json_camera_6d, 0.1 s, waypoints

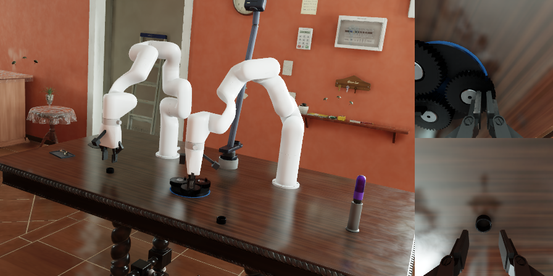R -440 82 1959, -9 97 23, -87 -19 45, 48. L -65 182 1759, -10 97 24, 6 25 -97, 8. Camera 649, 9 -97 -23
{"right": {"position": [-0.440, 0.082, 1.959], "rotation": [-0.479, 0.163, -0.862, -0.873, -0.186, 0.450], "gripper": 0.048}, "left": {"position": [-0.065, 0.182, 1.759], "rotation": [0.994, 0.079, 0.078, 0.057, 0.246, -0.968], "gripper": 0.008}}

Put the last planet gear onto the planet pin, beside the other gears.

{"right": {"position": [-0.440, 0.082, 1.959], "rotation": [-0.476, 0.164, -0.864, -0.876, -0.178, 0.449], "gripper": 0.048}, "left": {"position": [-0.065, 0.184, 1.760], "rotation": [0.994, 0.076, 0.079, 0.058, 0.250, -0.967], "gripper": 0.000}}
